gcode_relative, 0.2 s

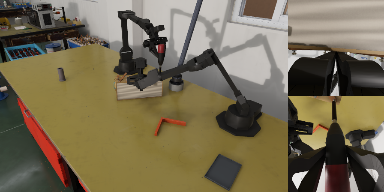R 169 5 270, 16 73 -66, -98 22 1, 35. L 273 -65 135, -57 -76 -31, 80 -60 -1, 0. Camera 1002 781 664, -58 -64 -50, -74 67 1

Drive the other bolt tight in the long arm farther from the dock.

T1 G91 G1 X-0.3 Y0.5 Z0.0 A-0.2 B0.0 C0.0 S25.5
